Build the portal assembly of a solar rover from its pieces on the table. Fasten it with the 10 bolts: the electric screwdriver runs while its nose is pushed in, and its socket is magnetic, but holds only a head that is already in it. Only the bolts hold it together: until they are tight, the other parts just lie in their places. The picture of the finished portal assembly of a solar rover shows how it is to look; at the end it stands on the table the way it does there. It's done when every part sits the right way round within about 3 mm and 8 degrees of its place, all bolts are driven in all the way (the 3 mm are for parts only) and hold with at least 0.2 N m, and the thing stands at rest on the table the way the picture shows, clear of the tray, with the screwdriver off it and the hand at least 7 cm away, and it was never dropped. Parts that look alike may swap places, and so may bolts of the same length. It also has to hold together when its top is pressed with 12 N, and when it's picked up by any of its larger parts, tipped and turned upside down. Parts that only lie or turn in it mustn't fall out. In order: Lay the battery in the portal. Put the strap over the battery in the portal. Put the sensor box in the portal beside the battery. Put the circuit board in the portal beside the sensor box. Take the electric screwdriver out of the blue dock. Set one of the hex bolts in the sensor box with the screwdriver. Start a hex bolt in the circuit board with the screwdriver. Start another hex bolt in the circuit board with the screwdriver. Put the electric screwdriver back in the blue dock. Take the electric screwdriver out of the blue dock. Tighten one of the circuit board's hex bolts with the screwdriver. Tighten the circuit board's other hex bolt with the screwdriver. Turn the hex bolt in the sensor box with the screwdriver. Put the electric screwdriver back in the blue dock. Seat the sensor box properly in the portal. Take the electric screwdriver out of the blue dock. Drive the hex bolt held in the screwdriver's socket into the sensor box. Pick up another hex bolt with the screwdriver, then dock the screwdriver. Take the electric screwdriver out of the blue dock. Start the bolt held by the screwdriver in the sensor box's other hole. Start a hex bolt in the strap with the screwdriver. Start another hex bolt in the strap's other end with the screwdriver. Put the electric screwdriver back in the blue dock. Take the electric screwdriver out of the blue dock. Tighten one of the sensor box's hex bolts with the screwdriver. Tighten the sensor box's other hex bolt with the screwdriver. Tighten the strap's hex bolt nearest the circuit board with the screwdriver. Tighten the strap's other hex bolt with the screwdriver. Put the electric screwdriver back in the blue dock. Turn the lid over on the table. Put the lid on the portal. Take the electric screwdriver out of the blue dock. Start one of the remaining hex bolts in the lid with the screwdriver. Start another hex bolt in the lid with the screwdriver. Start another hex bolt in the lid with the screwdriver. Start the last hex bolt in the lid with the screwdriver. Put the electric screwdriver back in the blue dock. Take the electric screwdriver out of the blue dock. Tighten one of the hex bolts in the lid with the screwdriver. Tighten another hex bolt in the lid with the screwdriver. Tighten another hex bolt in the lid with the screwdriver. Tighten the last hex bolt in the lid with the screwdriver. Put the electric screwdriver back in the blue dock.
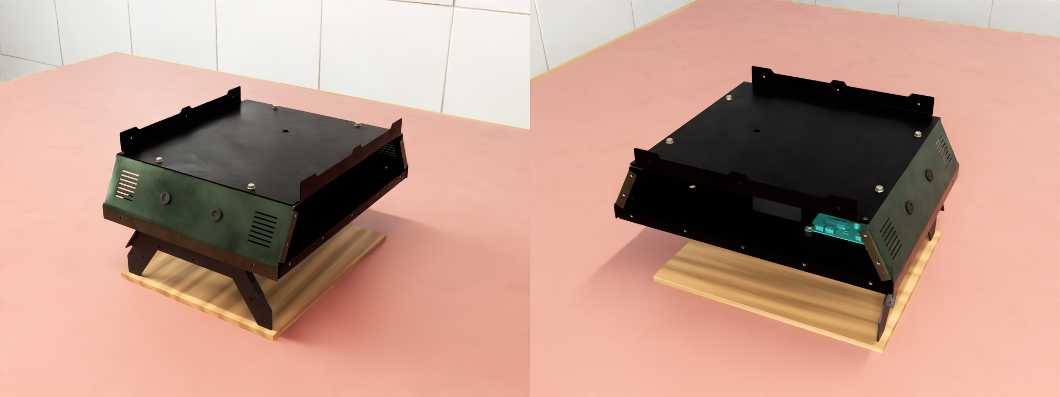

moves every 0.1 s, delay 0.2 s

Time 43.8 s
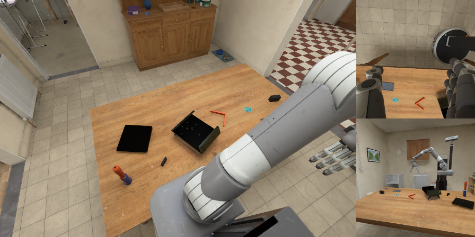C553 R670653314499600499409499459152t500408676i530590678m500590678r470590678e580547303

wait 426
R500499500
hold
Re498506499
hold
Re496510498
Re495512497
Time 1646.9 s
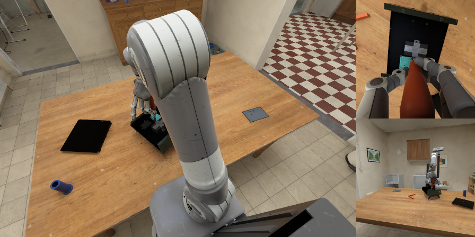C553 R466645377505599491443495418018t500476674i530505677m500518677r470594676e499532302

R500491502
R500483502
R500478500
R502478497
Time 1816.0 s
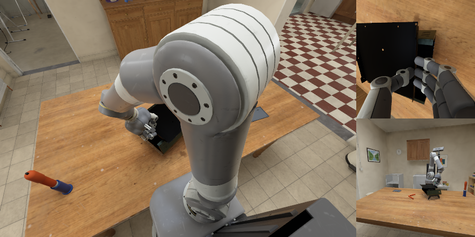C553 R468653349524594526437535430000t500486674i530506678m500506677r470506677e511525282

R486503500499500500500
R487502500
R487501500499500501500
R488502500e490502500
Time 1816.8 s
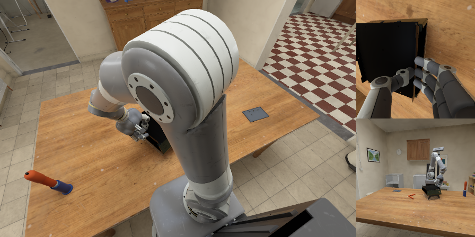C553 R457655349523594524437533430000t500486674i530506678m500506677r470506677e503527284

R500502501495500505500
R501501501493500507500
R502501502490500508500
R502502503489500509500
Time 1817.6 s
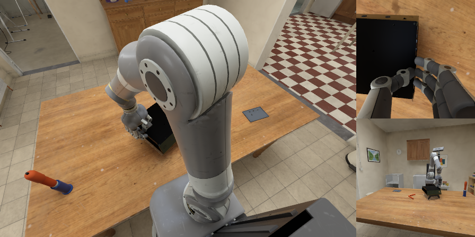C553 R457656350504600503433505426000t500487673i530506677m500505677r470505677e505527288

hold
R500503501
hold
hold
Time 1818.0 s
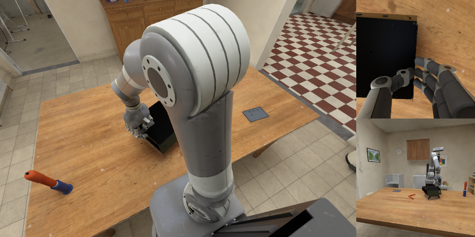C553 R457656350500600499433499426000t500487673i530506677m500505677r470505677e506527289

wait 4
Rt500520489m500489495
Rt500510496i500495498m500495498r500495498
Rt500499500i500500501m500501500r500501500
Rt500498500i500502500m500502500r500502500
Rt500497500i500503500m500503500r500503500
Rt500497500i500503499m500503500r500503500
Rt500489501i500512499m500513500r500513500
Rt500484502i500514500m500514501r500514501
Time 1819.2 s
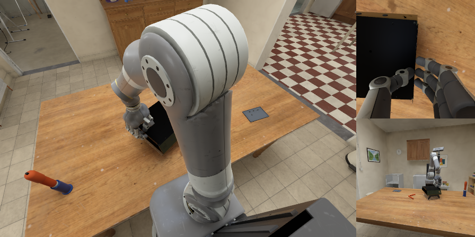C553 R457657350500600499433499426000t500485673i530509678m500508677r470508677e506527289

Rt500482503r500512501
Rt500484503i500506501
R500501500499500500500t500487502
R501498500t500490502m500501500
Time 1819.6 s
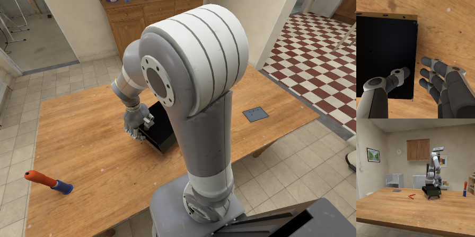C553 R457657350500600499433500426026t500472674i530522678m500522678r470522678e506527289

R501493500m500501500
R500485500t500501501
R499479500t500509500
R500476500t500512499
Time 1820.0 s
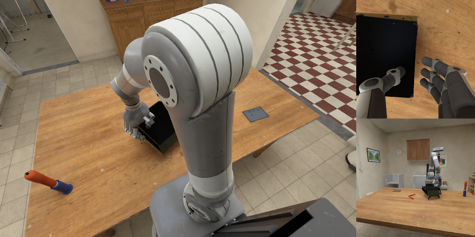C553 R457654350500600498433499426038t500462676i530523678m500523678r470523678e507527288

R501473500
R501476500
R500483500
R499491500
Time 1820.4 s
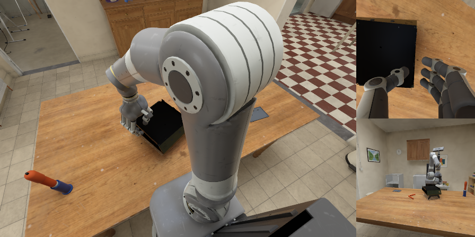C553 R457643350500600499433499426027t500472676i530523678m500523678r470523678e512526285

Rt500501500
R500500500
hold
hold
hold
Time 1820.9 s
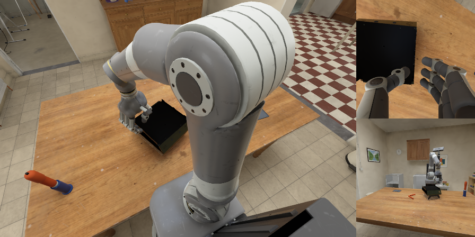C553 R457640350500600498433499426026t500474676i530523678m500523678r470523678e514525284

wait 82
R504500504
R510500509
R516500517
R521500523
R524501527500501500500
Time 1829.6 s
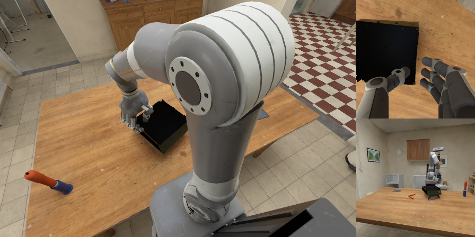C553 R459640352500600498433499426026t500474676i530523678m500523678r470523678e514525284

R527501529
R528501529501501500500
R528499529501501500500
R527500529
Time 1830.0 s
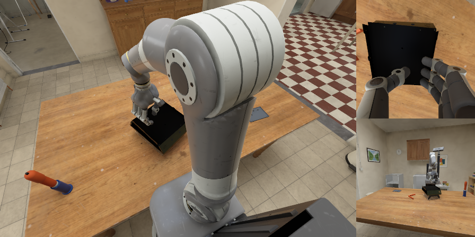C553 R471640365500600498432499426026t500474676i530523678m500523678r470523678e513526289

R527502529500501500500
R527502529
R528501530501501500500
R526503526e492505515
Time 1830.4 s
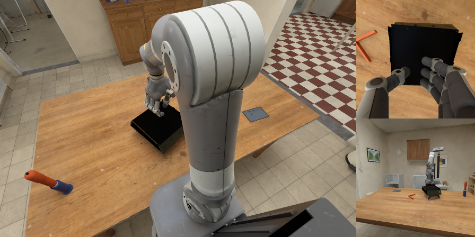C553 R482640376500600498431498427026t500474676i530523678m500523678r470523678e511527293

R521507520501501500500
R513511512
R508515506
R504516502
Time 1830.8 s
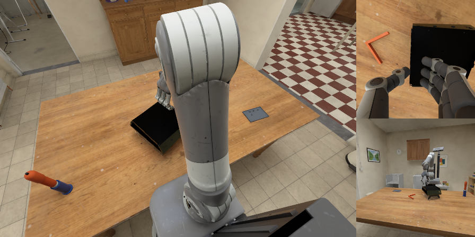C553 R493642388499600498431498428026t500474676i530523678m500523678r470523678e508530301

R502514501
R501508501
hold
hold
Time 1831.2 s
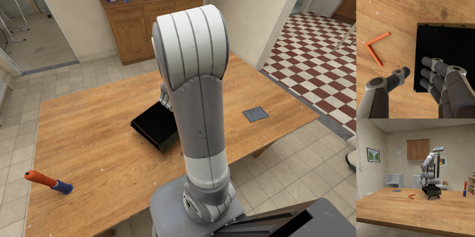C553 R495649389500600499430499428026t500474676i530523678m500523678r470523678e506531304

hold
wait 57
R500502499
R500507498
R501510499
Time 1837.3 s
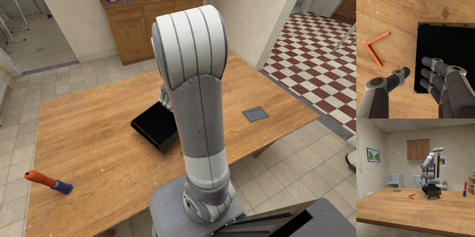C553 R495649390499600499430499428026t500474676i530523678m500523678r470523678e506531305

R501511500
R501510500
R500508500
R499505500
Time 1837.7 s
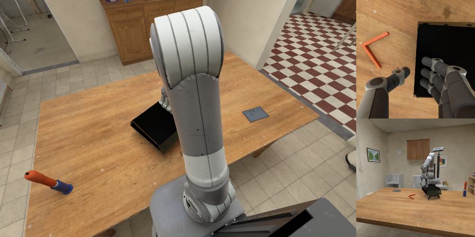C553 R496654389500600499430499428026t500474676i530523678m500523678r470523678e505532306

hold
hold
Rt500502500i500498500m500497500r500498500
Rt500504500i500495500m500495500r500495500
Rt500504500m500495500
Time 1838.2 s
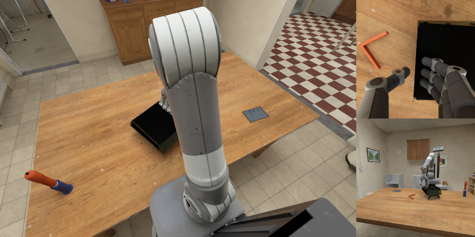C553 R495656389499600499430499428026t500474676i530523678m500523678r470523678e504532307

Rt500504500i500495500m500495500r500495500
Rt500504500i500495500m500495500r500495500
Rt500504500i500495500m500495500r500495500
Rt500504500i500495500m500495500r500495500
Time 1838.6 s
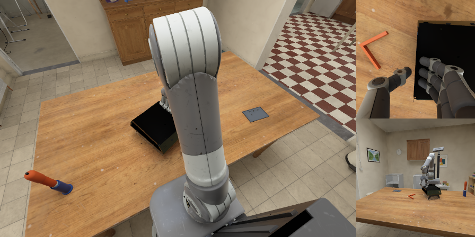C553 R495656389499600499430499428015t500479676i530517678m500517678r470518678e504532307

Rt500504500i500495500m500495500r500495500
Rt500504500i500495500m500495500r500495500
Rt500504500i500495500m500494500r500495500
Rt500504500i500496500m500496500r500496500
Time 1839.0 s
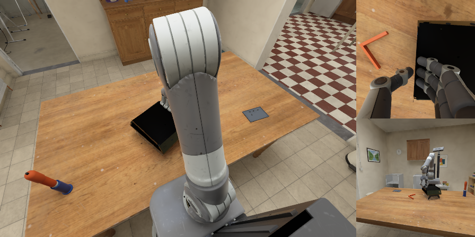C553 R495656389499600499430499428005t500483676i530511678m500511678r470512678e504532307

Rt500504500m500499500r500497500
Rt500502500i500500499
Rt500507497i500495498m500494498r500495498
Rt500516492i500490496m500488495r500490496
Rt500525486i500485493m500484492r500485493
hold
Ri500486494m500485493
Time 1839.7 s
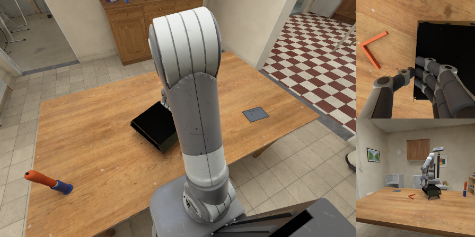C553 R495656389499600499430499428000t500488675i530507678m500506678r470506678e505532307

Rt500524487
hold
hold
hold
hold
hold
hold
Rr500486493
hold
hold
hold
hold
hold
hold
hold
hold
hold
hold
hold
hold
hold
hold
hold
hold
hold
hold
hold
hold
hold
hold
hold
hold
hold
hold
hold
Rm500486494
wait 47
Rm500485493
hold
hold
hold
hold
R500499501
R500497501r500485493
R499496501
R499497501
R498498502500499500500
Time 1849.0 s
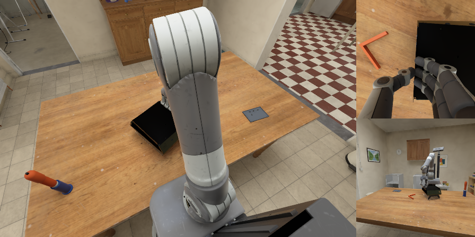C553 R495655389499600499430499428000t500488675i530506678m500506678r470506678e505532307

R497499502
R497499501500499500500
R497499501501498500500
R497500501
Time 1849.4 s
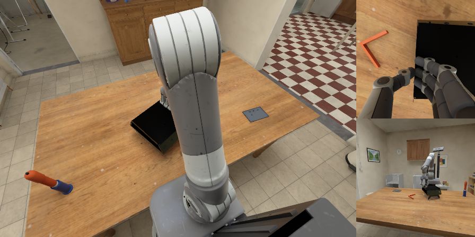C553 R494654389499600499431499428000t500488675i530506678m500506678r470506678e504532307

R498500502500499500500
R498500502500499500500
hold
R500499501
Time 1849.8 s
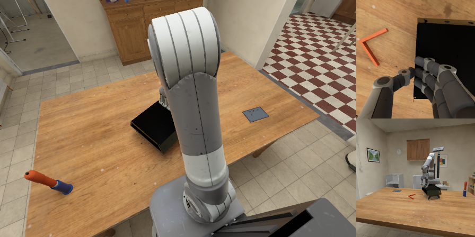C553 R493654390499600499433499426000t500488675i530506678m500506678r470506678e504533307

hold
hold
hold
hold
hold
hold
hold
hold
hold
hold
Rr500485492
hold
hold
hold
hold
hold
hold
hold
hold
hold
hold
hold
Rt500523488
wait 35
R500500501
R500501501
R500502501
R500502501
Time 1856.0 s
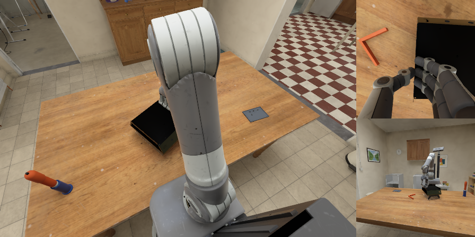C553 R493654390500600499433499426000t500488675i530506678m500506678r470506678e504533307

R500502501
hold
hold
hold
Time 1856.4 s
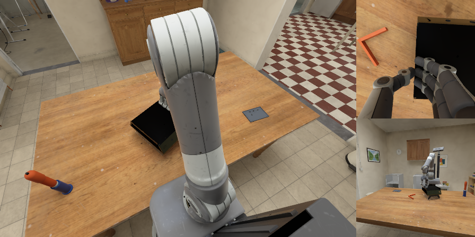C553 R493655390500600499433499426000t500488675i530506678m500506678r470506678e504533308

hold
hold
hold
hold
hold
hold
hold
hold
hold
Ri500487494
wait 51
R501501500
hold
R500502500
R500502500
hold
R500502500
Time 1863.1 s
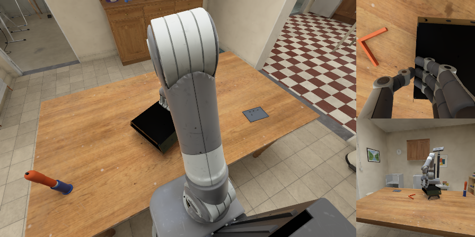C553 R493656390499600499433499426000t500488675i530506678m500506678r470506678e504533308

hold
hold
hold
hold
hold
hold
hold
hold
hold
hold
hold
hold
hold
hold
hold
hold
hold
hold
hold
hold
Rr500485493
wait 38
Rt500521489i500489495m500486493r500487493
Rt500510496i500495498m500494497r500494497
Rt500499500i500501500m500501500r500501500
Rt500498500i500502500m500502500r500502500
Rt500497500i500503500m500503500r500503500
Rt500497500i500503500m500503500r500503500
Rt500490500i500512500m500512500r500511500
Rt500489500i500514500m500515500r500514500
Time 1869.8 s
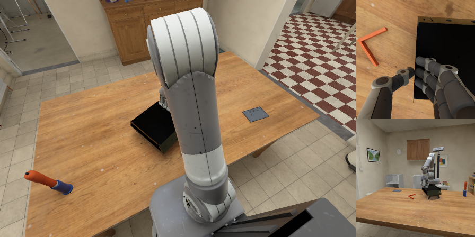C553 R493656390500600499433499426000t500485675i530509678m500509678r470509678e504533308

Rt500492500m500512500
Rm500506500
hold
R501496500
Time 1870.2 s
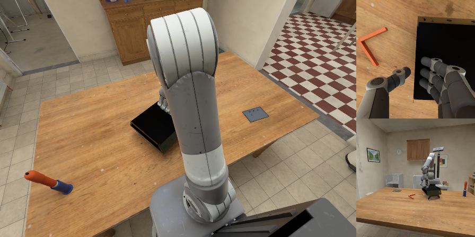C553 R493656390500600499433499426024t500475675i530522678m500523678r470522678e504533308

R501489500
R501483500
R500480500
R500476501
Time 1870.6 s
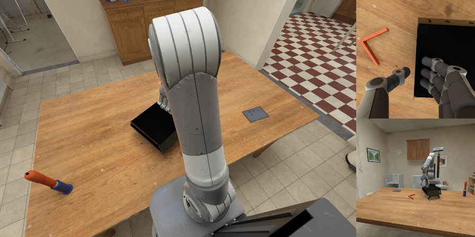C553 R493653390499600499433499426026t500475675i530523678m500524678r470524678e504532307

R500472502
R500475501
R500483500
R500491500
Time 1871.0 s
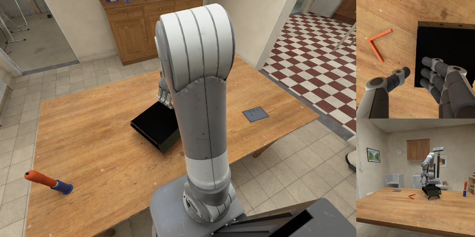C553 R493642390499600500433499426026t500475675i530523678m500524678r470524678e507530303

hold
hold
hold
hold
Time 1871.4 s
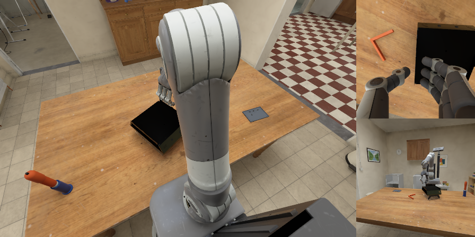C553 R493638390499600499433499426026t500475675i530523678m500524678r470524678e509530301

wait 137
Rt500497500i500502500m500502500r500502500
R494498499498501500500t500496500i500504500m500504500r500504500
R487496497497502501500t500498500i500502500m500502500r500502500
R477493494495504502500t500491500i500509500m500509500r500509500
R469488490493506502500t500498500i500502500m500502500r500502500
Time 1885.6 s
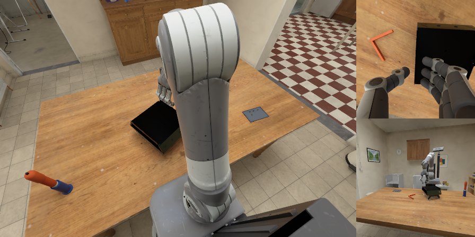C553 R492638390499600498433498426029t500473675i530525678m500525678r470525678e508530302

R462486488491508502500t500491500i500509500m500509500r500509500e485505506
R457485487489509503500t500495500i500504500m500503500r500503500
R455488485489509503500t500490500i500510500m500509500r500509500
R457494482488508503500t500485500i500515500m500515500r500515500
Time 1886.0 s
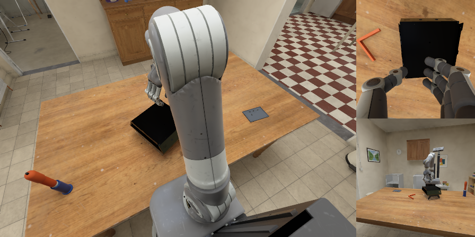C553 R479633386496599489426489433040t500467676i530531678m500531678r470531678e504531303

R456500480487508502500
R454505479487509502500
R455507478487509502500
R457506476487508501500e480512510
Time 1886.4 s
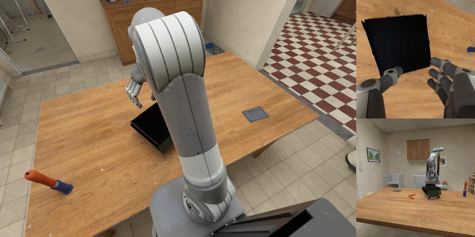C553 R459630378490595472419476447068t500454676i530545678m500545678r470545678e497535308

R459507474486508501500
R460508472486508500500t500499500
R462509471486508500500
R462510471485508500500e481514507
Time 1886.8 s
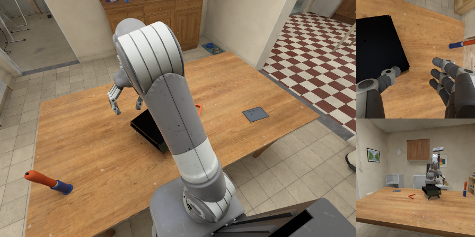C553 R439633367484588455413466464075t500450676i530548678m500548678r470548678e489540312

R463510472484508499500
R463508471484508499500
R465506470484507498500
R467505469484507498500
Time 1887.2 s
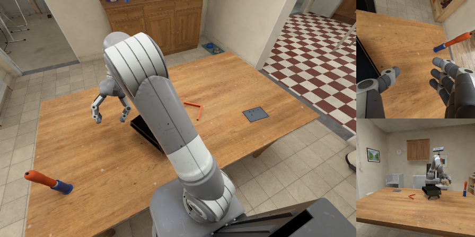C553 R422636354480576438409462483075t500450676i530548678m500548678r470548678e480546316

R467506469484507498500e482515503
R470505470483506497500
R471505473483506496500
R472506475483506496500
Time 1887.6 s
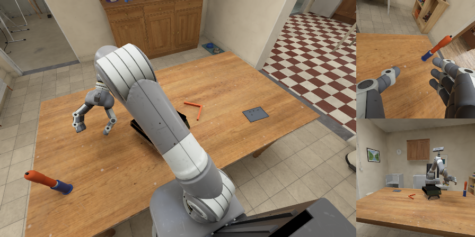C553 R406639340475560424407464502076t500450676i530548678m500548678r470548678e473553318

R472508475483505496500
R472508475483505496500e481522504
R473510477483505496500
R476513478484504496500
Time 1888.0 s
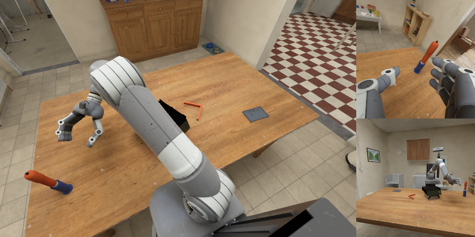C553 R393641327472541413405473518076t500450676i530548678m500548678r470548678e465561321

R478517481483504495500
R479520482483504495500
R479523482484503495500
R481523482485503496500e482534501
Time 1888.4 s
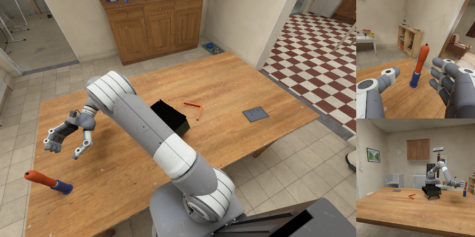C553 R382646318469519407405487529076t500450676i530548678m500548678r470548678e457573324

R485524481489503497500
R490525481495502498500
R492519481498501500500
R493511479
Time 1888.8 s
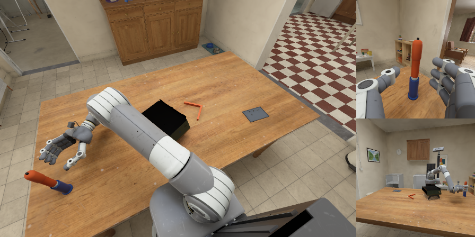C553 R373656309467501406406500533076t500450676i530548678m500548678r470548678e449588325

R494504481
R495500485
R498500491
hold
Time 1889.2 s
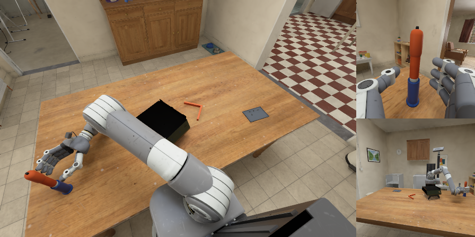C553 R370662301466499406406501534076t500450676i530548678m500548678r470548678e446591321

hold
R500500500
hold
hold
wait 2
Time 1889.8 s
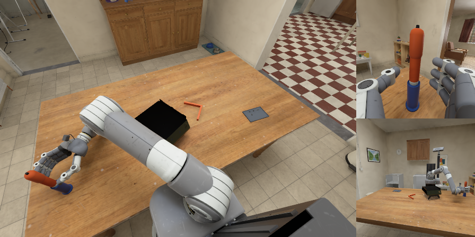C553 R369662298466499406406501534076t500450676i530548678m500548678r470548678e445590320

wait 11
Rt500501500i500499500m500499500r500499500
R500499497501500499500t500505500i500495500m500495500r500495500
R499497493
R498497491501500499500t500505500i500495500m500495500r500495500
R498498491501500498500t500505500i500495500m500495500r500495500
R499498493t500505500i500495500m500495500r500495500
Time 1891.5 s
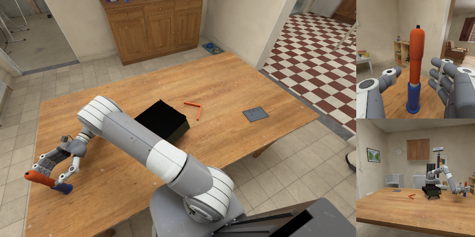C553 R369661296466501406406501534068t500453676i530544678m500544678r470544678e445589318

Rt500501500i500499500m500499500r500499500
R500500500t500508499i500496499m500496499r500496499
Rt500515497i500492499m500492499r500492499
Rt500518497i500491499m500490499r500491499
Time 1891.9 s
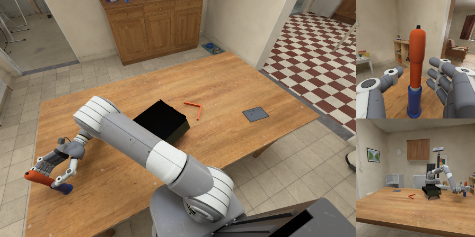C553 R368661294466502406406503534060t500457676i530540678m500540678r470540678e444587316

Rt500496501i500501501m500501501r500501501
Rm500505501
Rt500500502i500497501m500497501r500497501
Rt500504501i500495500m500495500r500495500
